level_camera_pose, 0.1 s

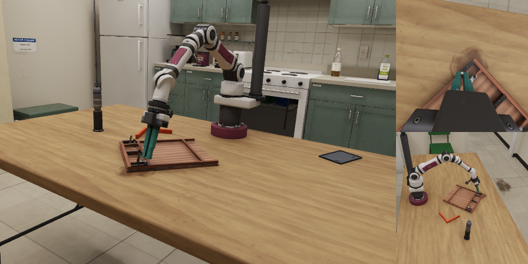R -146 354 992, -17 94 -29, -87 0 50, 6. Camera 406, 1 26 96, 100 -5 0
R464589498483594471413500550006

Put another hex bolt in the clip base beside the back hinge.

R464589498483594471413500550000
